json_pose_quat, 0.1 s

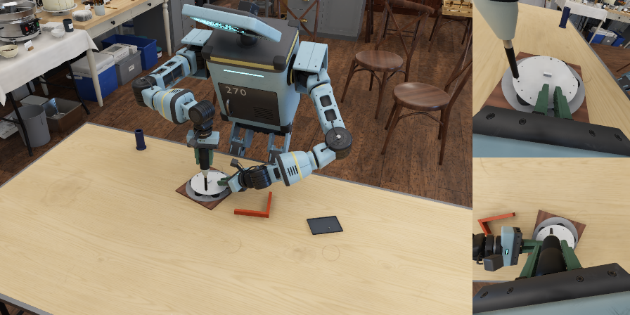R 489 -29 183, 0 0 -100, 26 -97 0, 38. L 424 11 48, -22 -84 -50, -97 26 -1, 12. Base. Camera 1605 540 1090, -76 -30 -58, -37 93 0
{"right": {"position": [0.489, -0.029, 0.183], "rotation": [0.002, 0.992, 0.130, -0.002], "gripper": 0.038}, "left": {"position": [0.424, 0.011, 0.048], "rotation": [0.394, 0.526, -0.688, 0.308], "gripper": 0.012}, "base": [0.000, 0.000, 0.000]}

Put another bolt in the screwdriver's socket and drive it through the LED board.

{"right": {"position": [0.488, -0.028, 0.184], "gripper": 0.020}, "left": {"position": [0.422, 0.012, 0.047]}}
